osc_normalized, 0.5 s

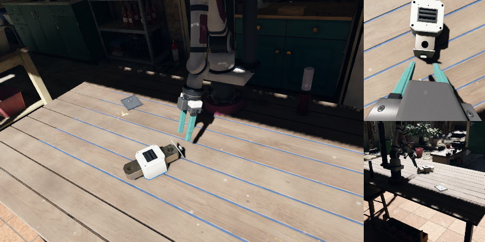R 327 12 86, 29 -17 -94, -49 -87 1, 45. Camera 872 454 650, -63 -51 -59, -54 83 -14

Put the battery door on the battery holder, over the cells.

[0.036, -0.006, -0.097, 0.028, 0.044, 0.000, 0.08]
